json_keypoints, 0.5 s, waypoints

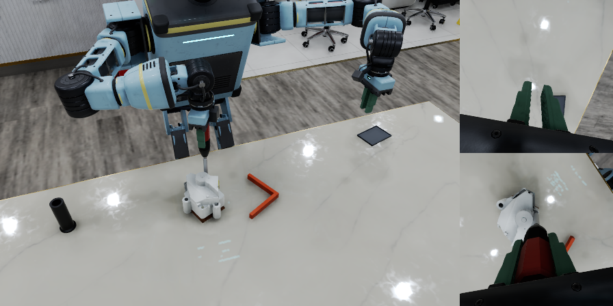R 427 -107 238, 0 0 -100, -86 51 0, 33. L 478 410 267, 0 -1 -100, -100 2 0, 15. Camera 1219 -309 910, -70 25 -67, 34 94 0
{"right": {"points": [426.8, -107.2, 358.5, 450.3, -121.0, 238.6, 404.3, -93.9, 238.4]}, "left": {"points": [477.9, 411.4, 387.2, 461.0, 410.9, 267.2, 495.8, 410.0, 267.3]}}

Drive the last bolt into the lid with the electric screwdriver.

{"right": {"points": [430.4, -105.8, 358.4, 448.1, -116.3, 238.4, 413.5, -96.0, 238.3]}, "left": {"points": [478.0, 411.3, 387.2, 461.1, 410.8, 267.1, 496.0, 409.9, 267.3]}}
